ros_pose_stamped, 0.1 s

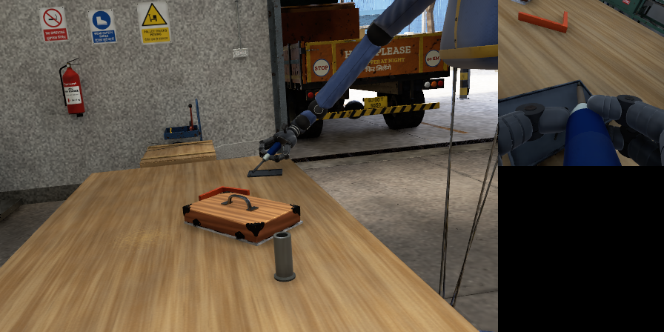R 774 -546 822, 59 66 -46, 80 -54 26, 16, tips 0 -21 157, 15 15 158, -15 22 159. Base. Camera 542 1303 1222, 16 -96 -23, -99 -15 -8
pose: {position: {x: 0.7745, y: -0.5459, z: 0.8220}, orientation: {x: -0.719, y: -0.460, z: -0.502, w: 0.140}}
gripper: {position: 0.0164}
thumb: {thumb_x: 0.0000, thumb_y: -0.0208, thumb_z: 0.1571}
index: {index_x: 0.0152, index_y: 0.0148, index_z: 0.1585}
middle: {middle_x: -0.0152, middle_y: 0.0215, middle_z: 0.1589}
base: {forward: 0.0000, left: 0.0000, turn_left: 0.000}

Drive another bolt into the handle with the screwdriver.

pose: {position: {x: 0.7755, y: -0.5439, z: 0.8210}, orientation: {x: -0.719, y: -0.461, z: -0.501, w: 0.139}}
gripper: {position: 0.0017}
thumb: {thumb_x: 0.0000, thumb_y: -0.0085, thumb_z: 0.1512}
index: {index_x: 0.0152, index_y: 0.0108, index_z: 0.1565}
middle: {middle_x: -0.0152, middle_y: 0.0040, middle_z: 0.1493}
